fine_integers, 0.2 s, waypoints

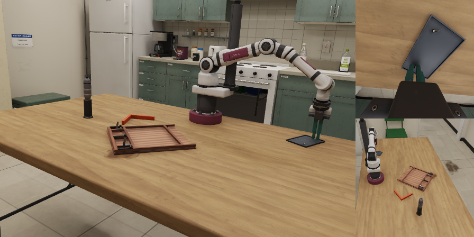R -33 529 23, -20 -1 -98, 3 -100 0, 6. Camera 1334 661 406, -82 -51 -26, -54 84 5
-3345,52949,2286,31175,416,-3185,580

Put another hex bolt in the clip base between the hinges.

-3438,52982,1648,31219,355,-3159,0
